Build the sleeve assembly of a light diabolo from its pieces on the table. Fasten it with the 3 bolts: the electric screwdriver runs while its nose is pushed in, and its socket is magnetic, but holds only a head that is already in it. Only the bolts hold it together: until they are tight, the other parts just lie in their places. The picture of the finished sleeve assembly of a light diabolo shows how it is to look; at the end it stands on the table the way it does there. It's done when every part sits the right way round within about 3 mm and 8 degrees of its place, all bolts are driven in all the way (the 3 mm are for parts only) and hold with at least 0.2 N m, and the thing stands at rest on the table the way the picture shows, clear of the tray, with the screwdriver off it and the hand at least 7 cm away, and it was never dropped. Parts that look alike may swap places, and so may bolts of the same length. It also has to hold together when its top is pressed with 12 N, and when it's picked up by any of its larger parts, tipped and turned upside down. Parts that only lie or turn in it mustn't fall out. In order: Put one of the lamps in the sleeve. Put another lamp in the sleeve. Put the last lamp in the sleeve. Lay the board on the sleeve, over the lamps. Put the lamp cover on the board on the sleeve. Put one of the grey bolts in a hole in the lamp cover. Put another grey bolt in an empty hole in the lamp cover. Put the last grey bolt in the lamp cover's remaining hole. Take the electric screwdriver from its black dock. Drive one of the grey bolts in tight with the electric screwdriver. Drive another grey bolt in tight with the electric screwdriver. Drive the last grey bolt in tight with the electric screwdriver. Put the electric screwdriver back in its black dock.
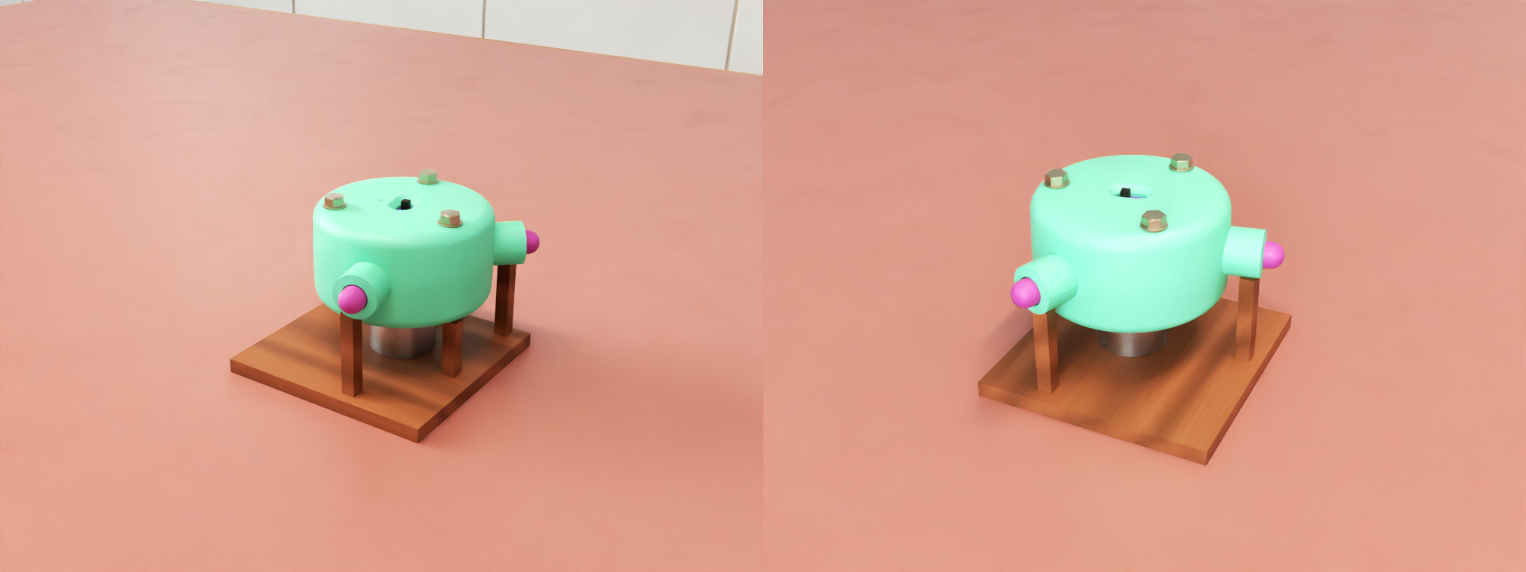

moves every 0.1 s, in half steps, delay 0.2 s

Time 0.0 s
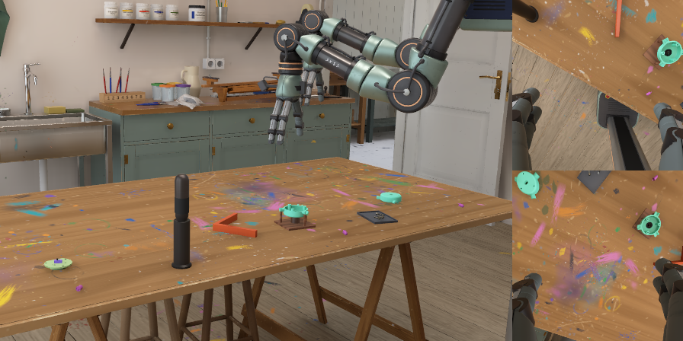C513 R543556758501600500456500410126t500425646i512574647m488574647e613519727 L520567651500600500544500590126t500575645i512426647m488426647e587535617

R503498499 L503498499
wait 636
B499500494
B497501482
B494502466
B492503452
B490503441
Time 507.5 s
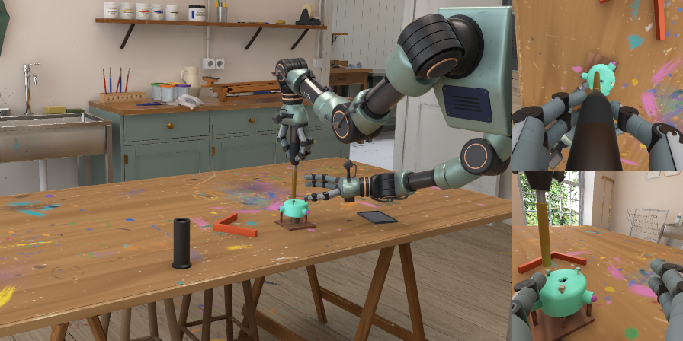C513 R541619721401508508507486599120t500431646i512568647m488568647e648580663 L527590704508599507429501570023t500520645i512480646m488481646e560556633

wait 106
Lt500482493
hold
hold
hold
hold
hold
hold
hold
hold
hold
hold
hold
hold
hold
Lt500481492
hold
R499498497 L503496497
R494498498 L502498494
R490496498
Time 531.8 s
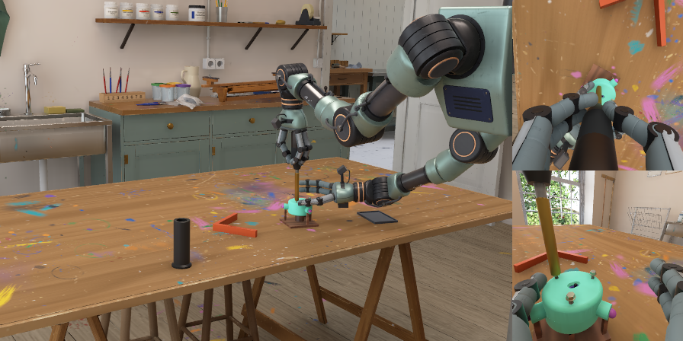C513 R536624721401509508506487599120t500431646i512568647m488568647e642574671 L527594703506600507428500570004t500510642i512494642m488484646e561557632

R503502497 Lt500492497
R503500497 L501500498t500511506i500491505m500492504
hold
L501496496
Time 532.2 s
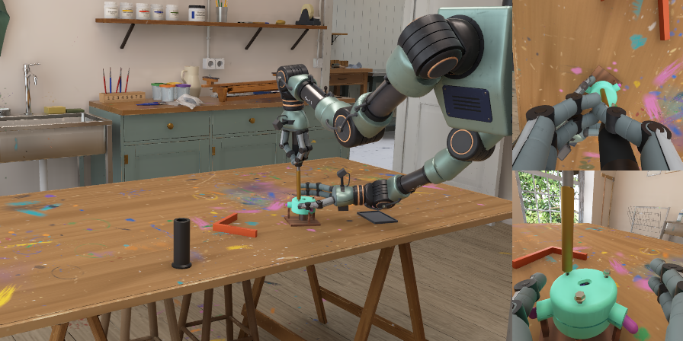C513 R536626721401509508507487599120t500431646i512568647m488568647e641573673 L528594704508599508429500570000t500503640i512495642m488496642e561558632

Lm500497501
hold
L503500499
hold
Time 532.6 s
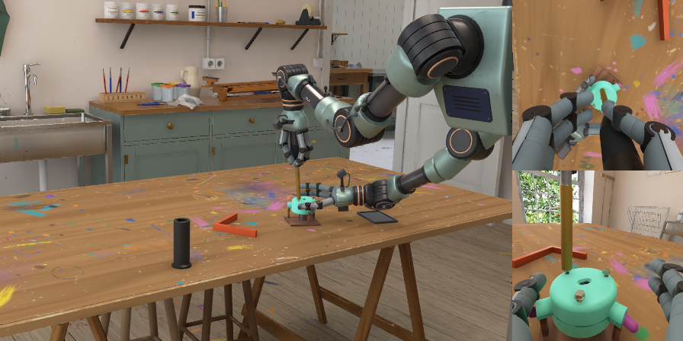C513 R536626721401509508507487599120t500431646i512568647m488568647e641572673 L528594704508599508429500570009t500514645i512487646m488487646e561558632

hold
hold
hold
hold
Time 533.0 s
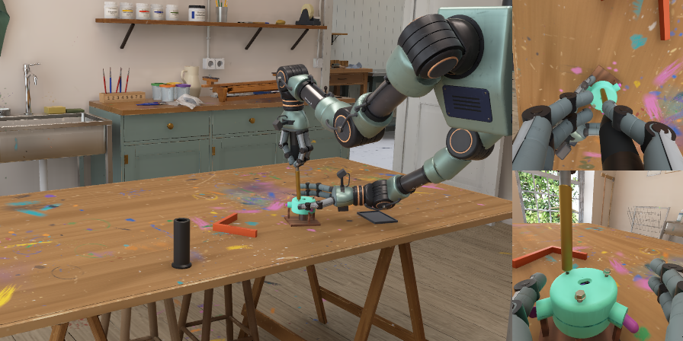C513 R536626721401509508507487599120t500431646i512568647m488568647e641572673 L528594704508599508429500570010t500514645i512487646m488487646e561558632

hold
hold
hold
hold
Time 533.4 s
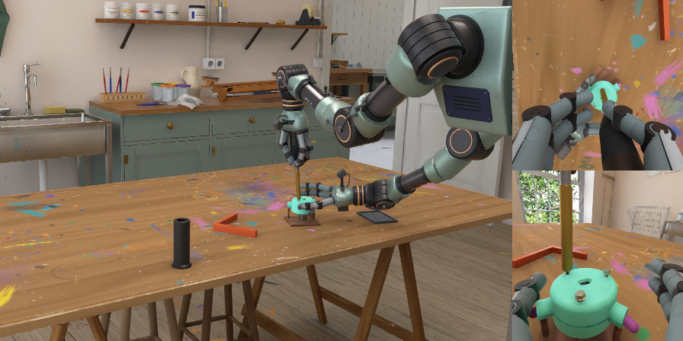C513 R536626721401509508507487599120t500431646i512568647m488568647e641572673 L528594704508599508429500570010t500514645i512487646m488487646e561558632

hold
hold
hold
hold
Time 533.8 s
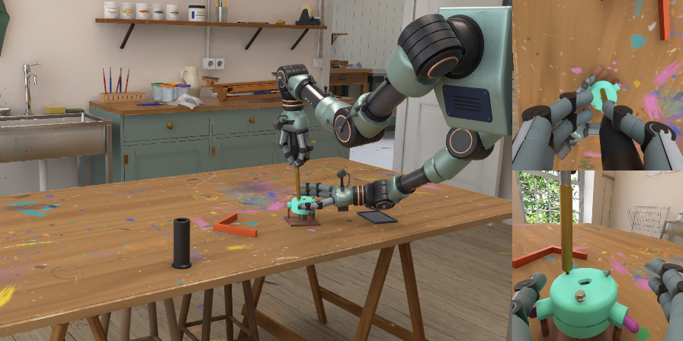C513 R536626721401509508507487599120t500431646i512568647m488568647e641572673 L528594704508599508429500570010t500514645i512487646m488487646e561558632

hold
hold
hold
hold
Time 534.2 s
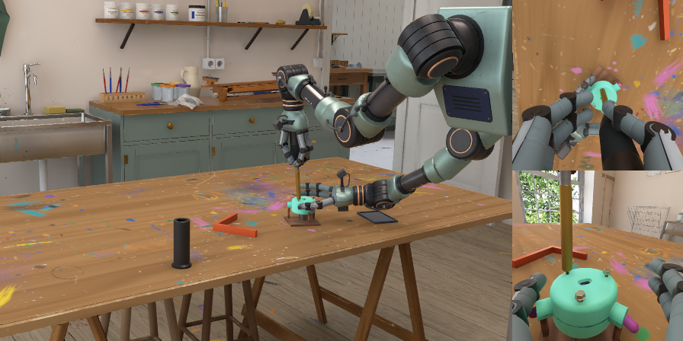C513 R536626721401509508507487599120t500431646i512568647m488568647e641572673 L528594704508599508429500570010t500514645i512487646m488487646e561558632

hold
hold
hold
hold
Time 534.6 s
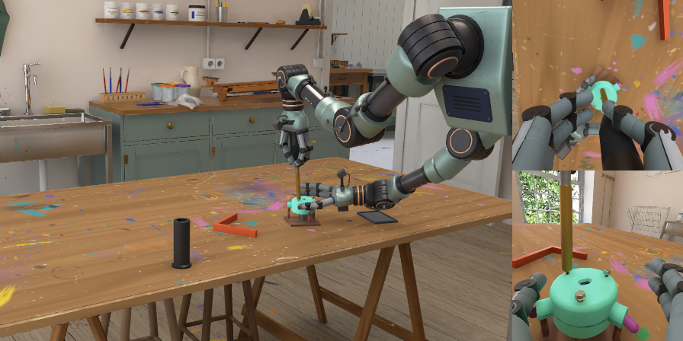C513 R536626721401509508507487599120t500431646i512568647m488568647e641572673 L528594704508599508429500570010t500514645i512487646m488487646e561558632

hold
hold
hold
hold
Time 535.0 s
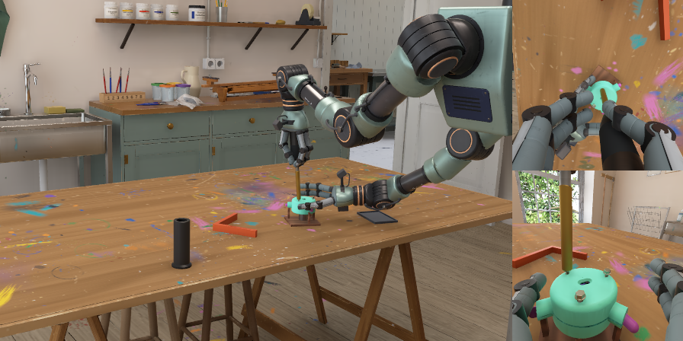C513 R536626721401509508507487599120t500431646i512568647m488568647e641572673 L528594704508599508429500570010t500514645i512487646m488487646e561558632

hold
hold
hold
hold
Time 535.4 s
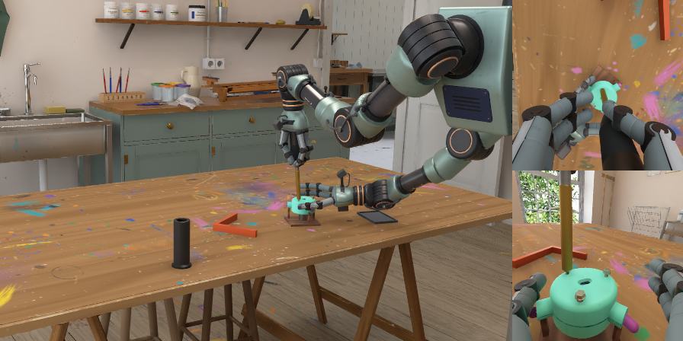C513 R536626721401509508507487599120t500431646i512568647m488568647e641572673 L528594704508599508429500570010t500514645i512487646m488487646e561558632

hold
hold
hold
hold
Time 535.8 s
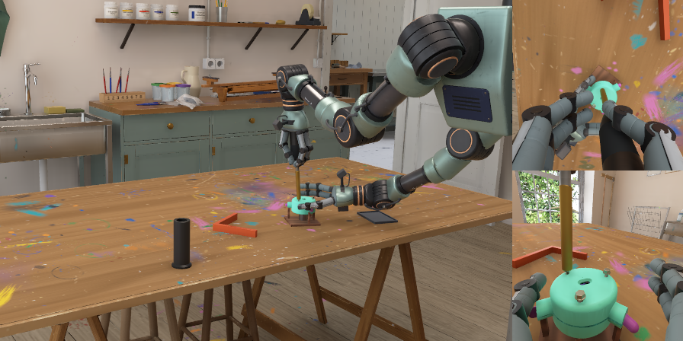C513 R536626721401509508507487599120t500431646i512568647m488568647e641572673 L528594704508599508429500570010t500514645i512487646m488487646e561558632

hold
hold
hold
hold
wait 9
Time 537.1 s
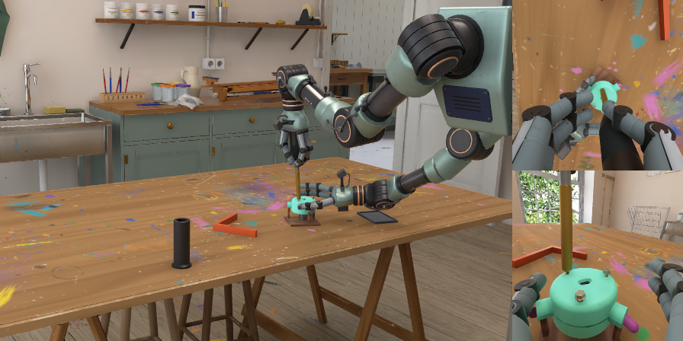C513 R536626721401509508507487599120t500431646i512568647m488568647e641572673 L528594704508599508429500570010t500514645i512487646m488487646e561558632

hold
hold
hold
hold
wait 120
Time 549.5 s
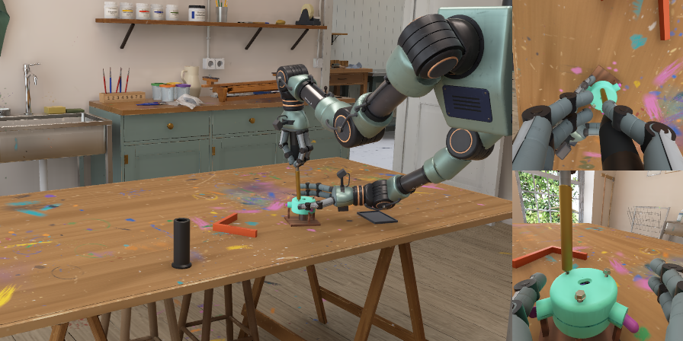C513 R536626721401509508507487599120t500431646i512568647m488568647e641572673 L528594704508599508429500570010t500514645i512487646m488487646e561558632

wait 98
R503494497
R503490497
R501486496
R501484496
R503480497
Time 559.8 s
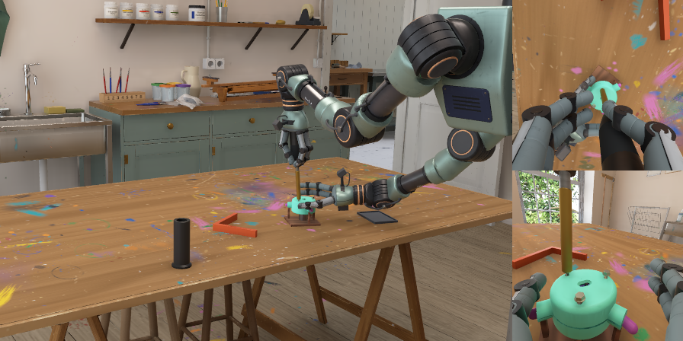C513 R536625721401509508507487599120t500431646i512568647m488568647e641573672 L528594704508599508429500570010t500514645i512487646m488487646e561558632

R506478496
R510472497
R512468496
R515464493497496501500
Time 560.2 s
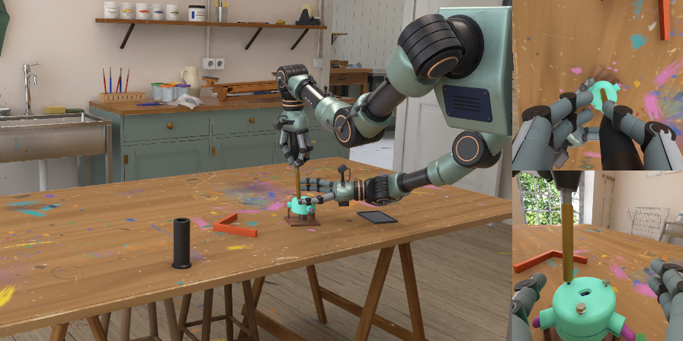C513 R536622721401509508507487599120t500431646i512568647m488568647e643576668 L528594704508599508429500570010t500514645i512487646m488487646e561558632

R515462488494490500500
R512464485491484501500
R509468482489478502500
R508472479487474502500
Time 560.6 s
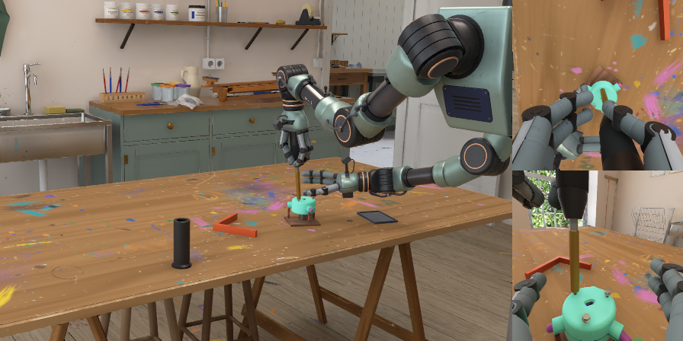C513 R539615719400509503502490599120t500431646i512568647m488568647e647580663 L528594704508599508429500570010t500514645i512487646m488487646e561558632

R506474479485476499500
R504482482489482500500
R504488489494488500500
hold
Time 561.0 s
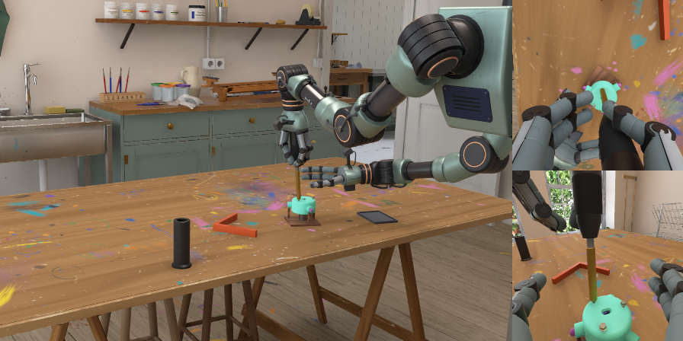C513 R540610715401509486486499599120t500431646i512568647m488568647e648580666 L528594704508599508429500570010t500514645i512487646m488487646e561558632

R501496496
hold
hold
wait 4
Rt500499500i500501500m500501500
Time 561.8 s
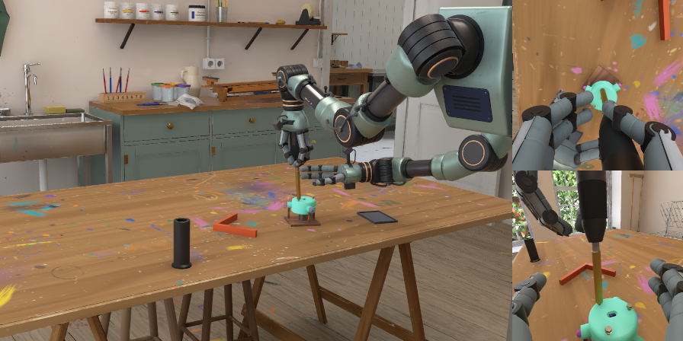C513 R540609714402508482482501598123t500429646i512569647m488569647e648579667 L528594704508599508429500570010t500514645i512487646m488487646e561558632

Rt500497500i500503500m500503500
Rt500495500i500505500m500505500
Ri500504500m500505500
Rt500497500
Ri500501500
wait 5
Rt500508500i500492500m500492500
R501498498t500512500i500488500m500488500
R501500498t500511500i500489500m500490500
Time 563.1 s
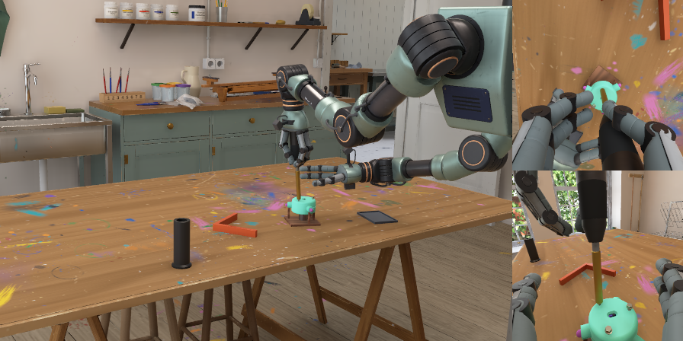C513 R540609714402508482482501598126t500424645i512574647m488574647e648579667 L528594704508599508429500570010t500514645i512487646m488487646e561558632

Rt500509499i500490499m500490499
Rt500507499i500489499m500490499
Rt500506500i500489500m500490500
Rt500506500i500488500m500489500
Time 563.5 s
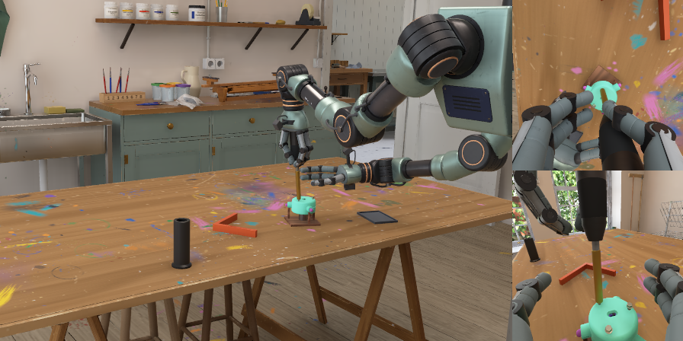C513 R540609714402508482482501598105t500438646i512560647m488561647e647579667 L528594704508599508429500570010t500514645i512487646m488487646e561558632

Rt500507500i500487500m500488500
Rt500508500i500488500m500489500
Rt500508500i500488500m500488500
Rt500508500i500488500m500488500
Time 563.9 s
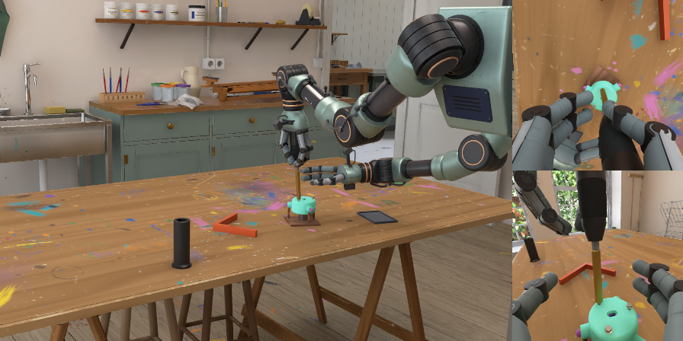C513 R540609714402508482482501598083t500446646i512545647m488547647e647579667 L528594704508599508429500570010t500514645i512487646m488487646e561558632

Rt500509500i500488500m500488500
Rt500509500i500488500m500488500
Rt500511500i500495500m500494500
Rt500512500i500495500m500494500
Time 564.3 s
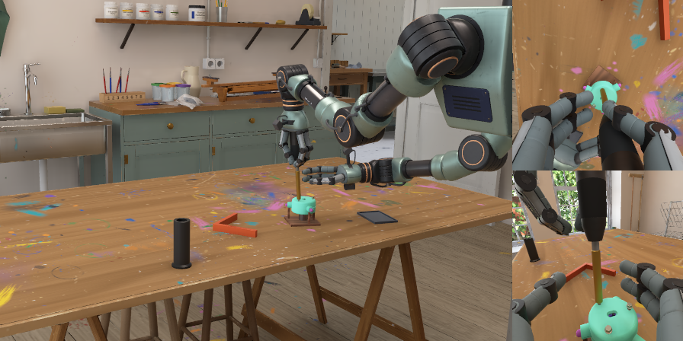C513 R540609714402508482482501598059t500456646i512531647m488533647e647579667 L528594704508599508429500570010t500514645i512487646m488487646e561558632

Rt500512500m500496500
Rt500501500i500498500m500498500
Rt500507498i500493498m500492498
Rt500514495i500488496m500487496
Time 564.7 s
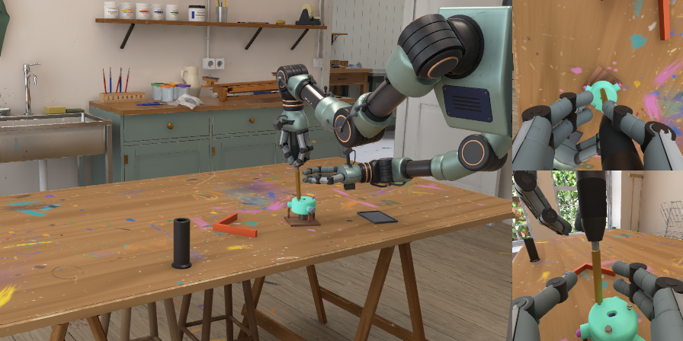C513 R540609714402508482482501598038t500470646i512524647m488525647e647579667 L528594704508599508429500570010t500514645i512487646m488487646e561558632

Rt500519494i500486495m500485495
Rt500497502i500505502m500505502
Rt500493504m500510503
hold
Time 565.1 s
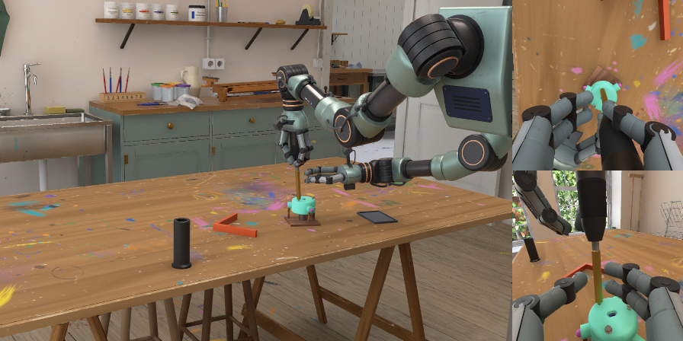C513 R540609714402508482482501598013t500483642i512513643m488513643e647579667 L528594704508599508429500570010t500514645i512487646m488487646e561558632

hold
hold
hold
hold
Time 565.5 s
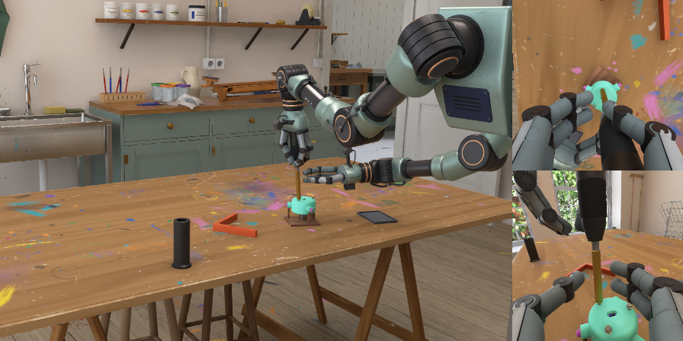C513 R540609714402508482482501598029t500476646i512522647m488523646e647579667 L528594704508599508429500570010t500514645i512487646m488487646e561558632

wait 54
R499498497
R494498498
R489498496
R484500492501500503500
R482500491
R481500493
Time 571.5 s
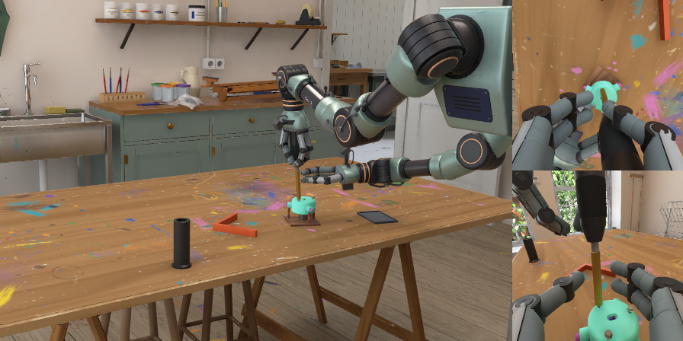C513 R538609714402508482482501598029t500476646i512522647m488523646e646578668 L528594704508599508429500570010t500514645i512487646m488487646e561558632

R483498494
R486500493
R489500494
R493498495
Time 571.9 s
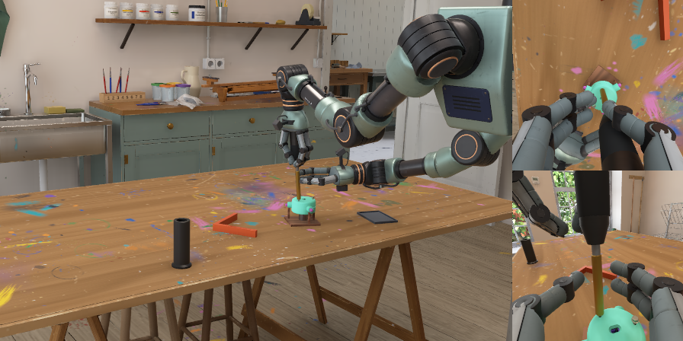C513 R535610713402507482482501598029t500476645i512522647m488523646e643576669 L528594704508599508429500570010t500514645i512487646m488487646e561558632

R497496497
R499496497
hold
hold
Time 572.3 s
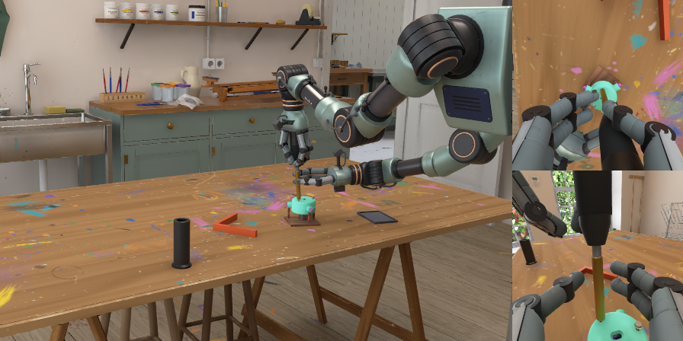C513 R533610712402507482482501598029t500476646i512522647m488523646e642574670 L528594704508599508429500570010t500514645i512487646m488487646e561558632

Rt500503500i500498500m500497500
Rt500503499i500497499m500498500
Rt500506498i500495498m500496499
Rt500508498i500494499m500495499
Rt500504499i500497499m500497499
Rt500504499i500496499m500497499
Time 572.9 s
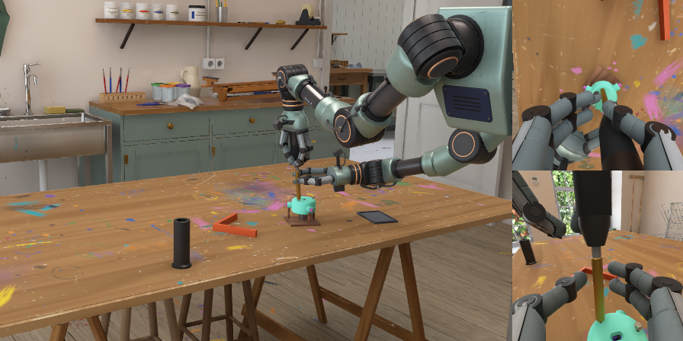C513 R533610712402507482482501598022t500481644i512519645m488520646e641574670 L528594704508599508429500570010t500514645i512487646m488487646e561558632

Rt500503499i500496499m500496499
Ri500497500
Rt500500501i500499501m500499501
Rt500502500i500498500m500498500
Rt500503500i500497500m500498500
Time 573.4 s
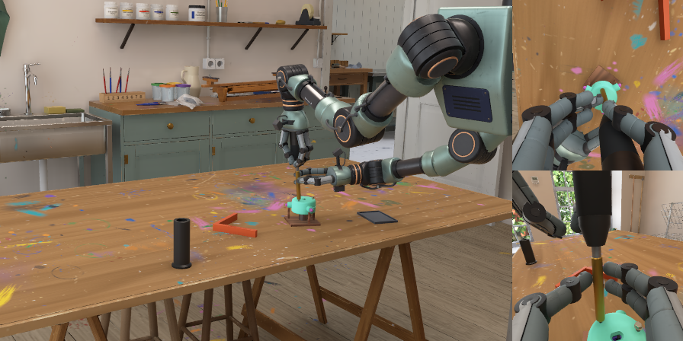C513 R533610712402507482482501598011t500486643i512514645m488515645e641574670 L528594704508599508429500570010t500514645i512487646m488487646e561558632

Rt500504499m500497499
Ri500497499
Rt500504499i500496499m500497500
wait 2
Rt500504499i500496499m500497499
hold
Rt500505499
Ri500495499m500497499
Rm500496499
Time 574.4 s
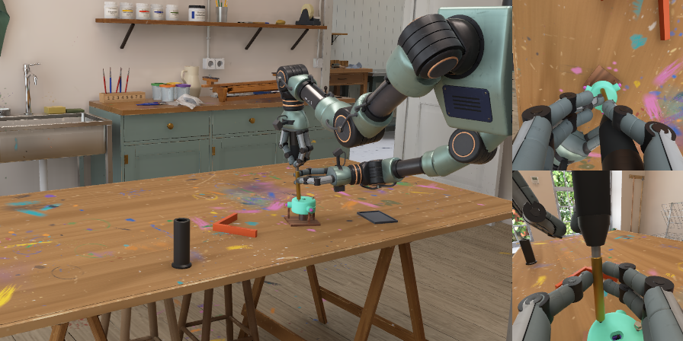C513 R533610712402507482482501598008t500487644i512513646m488513646e642574670 L528594704508599508429500570010t500514645i512487646m488487646e561558632

Rt500505498
hold
Rt500506498i500494498
hold
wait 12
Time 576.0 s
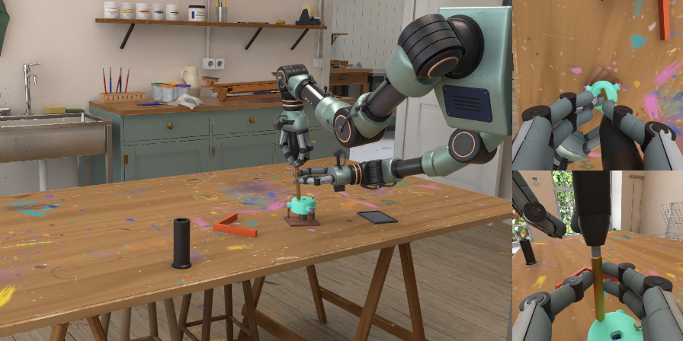C513 R533610712402507482482501598008t500487645i512512646m488513646e642574670 L528594704508599508429500570010t500514645i512487646m488487646e561558632

hold
hold
hold
hold
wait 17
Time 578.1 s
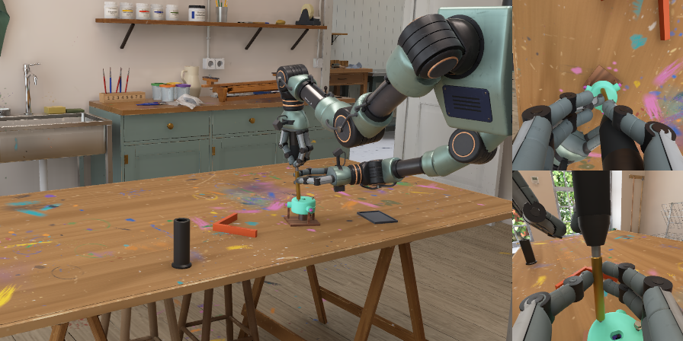C513 R533610712402507482482501598008t500487645i512512646m488513646e642574670 L528594704508599508429500570010t500514645i512487646m488487646e561558632

hold
hold
Lt500501500
hold
hold
hold
hold
Lt500499500
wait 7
Rt500506497
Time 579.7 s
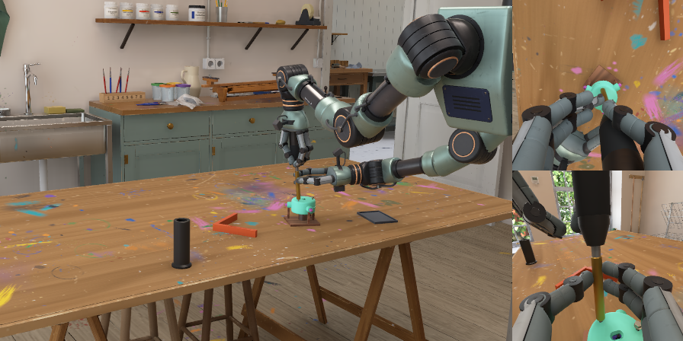C513 R533610712402507482482501598008t500487645i512512646m488513646e642574670 L528594704508599508429500570010t500514645i512487646m488487646e561558632

Rm500497499
hold
hold
Rt500506498
hold
hold
hold
hold
hold
hold
Lt500501500
hold
hold
hold
Lt500499500
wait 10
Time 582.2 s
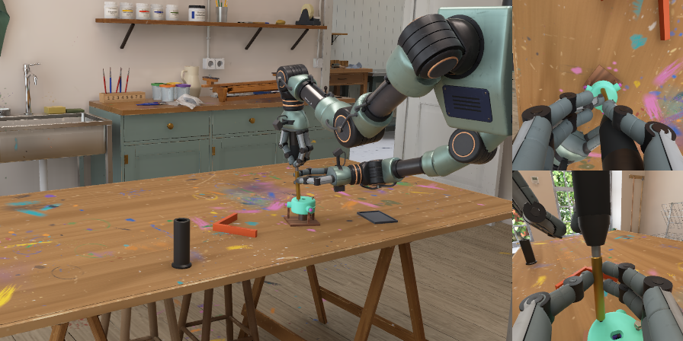C513 R533610712402507482482501598008t500488644i512512646m488513646e642574670 L528594704508599508429500570010t500514645i512487646m488487646e561558632

Lt500501500
hold
hold
hold
Lt500499500
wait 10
Lt500501500
hold
hold
hold
hold
L501496496t500499500
Lt500502500i500497500m500497500
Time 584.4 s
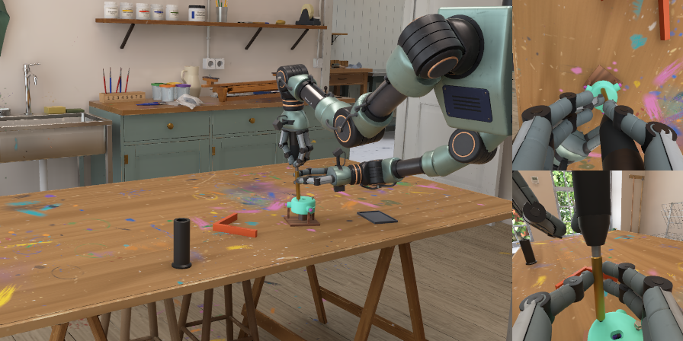C513 R533610712402507482482501598008t500488644i512512646m488513646e642574670 L528594704508599508429500570011t500515645i512487646m488487646e561558632

L499496496
L496496492
L495494492t500509500i500491500m500491500
L495494492t500503500i500498500m500497500
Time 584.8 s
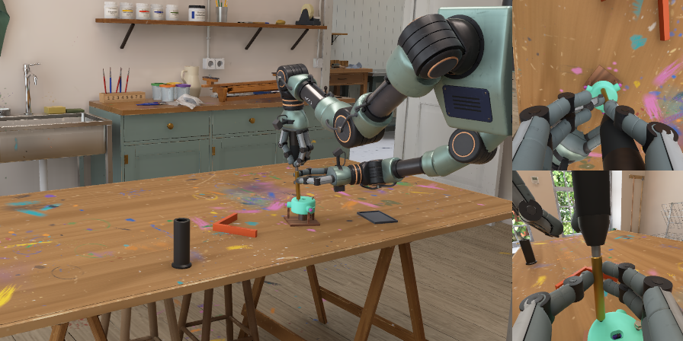C513 R533610712402507482482501598008t500488644i512512646m488513646e641574670 L528594703508599508429500570014t500516646i512485646m488485646e561558632

L495490496t500509500i500491500m500491500
L494488498501500498500t500502500i500497500m500497500
L492488504501500496500t500510500i500490500m500490500
L488492509501500492500t500502500i500498500m500498500
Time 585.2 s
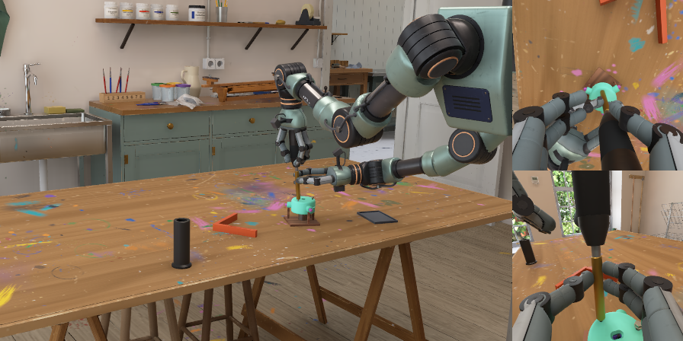C513 R533610712402507482482501598008t500488644i512512646m488513646e641574670 L526593703508599508429500570028t500524646i512478646m488478647e560558631

L487496512502500490500t500509500i500491500m500491500
L487500512503500491500t500510500i500490500m500490500
L493498512503500492500
L500494513502502494500
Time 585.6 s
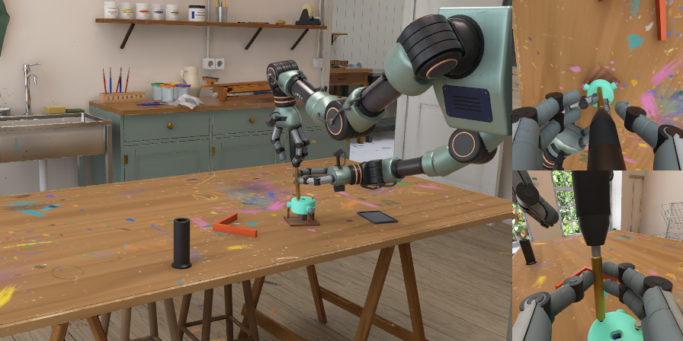C513 R533610712402507482482501598008t500488644i512512646m488513646e641574670 L524592705513599508429504570043t500531646i512471647m488471647e555554633

Ri500493497 L508494514
L512494513
L517494513
Rm500497500 L519494513
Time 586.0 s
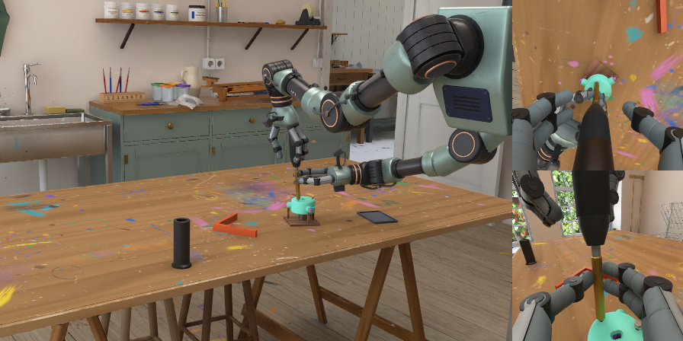C513 R533610712402507482482501598008t500488644i512512646m488513646e642574670 L524591708517598509429505571057t500538646i512464647m488464647e553550634

L519494513
L515494512
Rm500497499 L510496508
Ri500494498 L508498503
